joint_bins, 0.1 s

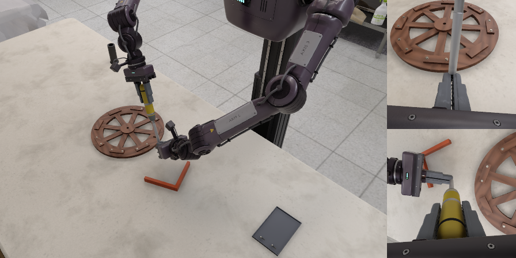R joints 45 65 -64 108 -60 -5 112, 439 -200 996, 12 42 -90, 20 -90 -39, 29. L joints 47 9 -95 47 -25 28 23, 461 -115 836, -5 -83 -56, -99 13 -9, 2. Torso joints 895. Base. Camera 950 569 1739, -50 -51 -70, -71 70 -1

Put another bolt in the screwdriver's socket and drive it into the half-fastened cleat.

128 128 128 128 128 128 128 0 128 128 128 128 128 128 128 39 128 128 128 128
